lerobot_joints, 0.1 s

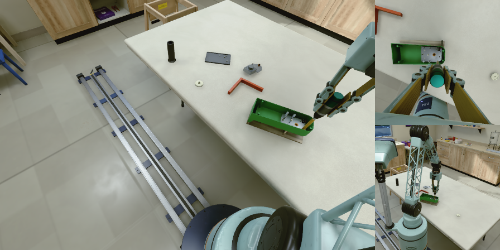R joints 29 10 134 1 37 -1, 438 -230 214, 0 1 -100, -49 -87 -1, 33. Torso joints 7. Base. Head 2 57. Camera 50 213 663, 55 2 -84, 4 -100 0
{"j1.pos": 29.3, "j2.pos": 10.0, "j3.pos": 134.0, "j4.pos": 0.8, "j5.pos": 36.8, "j6.pos": -0.8, "grip.pos": 19, "t1.pos": 6.9, "forward.pos": 0.0, "left.pos": 0.0, "turn_left.pos": 0.0, "pan.pos": 2.5, "tilt.pos": 56.6}

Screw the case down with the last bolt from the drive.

{"j1.pos": 29.3, "j2.pos": 9.5, "j3.pos": 133.6, "j4.pos": 0.7, "j5.pos": 37.6, "j6.pos": -0.8, "grip.pos": 0, "t1.pos": 7.0, "forward.pos": 0.0, "left.pos": 0.0, "turn_left.pos": 0.0, "pan.pos": 2.5, "tilt.pos": 56.6}
